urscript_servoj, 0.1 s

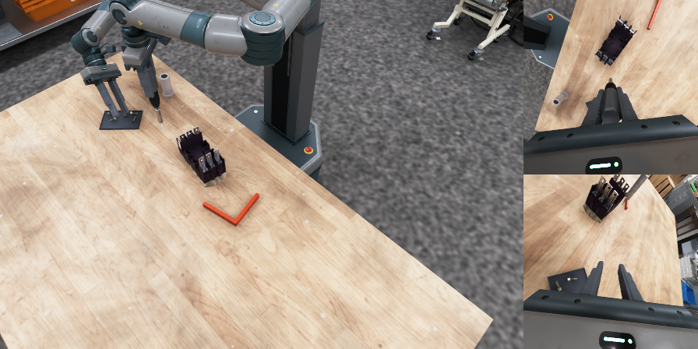R joints 46 34 -52 86 -91 59 -87, 679 -82 111, 16 74 -66, 85 24 47, 36. L joints 96 28 -91 96 95 -90 15, 624 105 302, 0 -3 -100, 80 61 -2, 29. Torso joints 758. Base. Camera 1005 968 1083, -41 -42 -81, -72 70 0
servoj([0.8097, 0.5927, -0.9133, 1.4927, -1.5963, 1.0301, -1.5173]) # right
rq_move(184) # right
servoj([1.6690, 0.4924, -1.5801, 1.6779, 1.6652, -1.5680, 0.2651]) # left
rq_move(197) # left
set_torso([0.758])
set_base([0.000, 0.000, 0.0000])

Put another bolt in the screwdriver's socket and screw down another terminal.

servoj([0.9694, 0.5783, -1.0689, 1.4536, -1.7532, 1.2285, -1.6447]) # right
servoj([1.6347, 0.5901, -1.5698, 1.7951, 1.6471, -1.5497, -0.0125]) # left
rq_move(255) # left
set_torso([0.760])
set_base([0.000, 0.000, 0.0001])
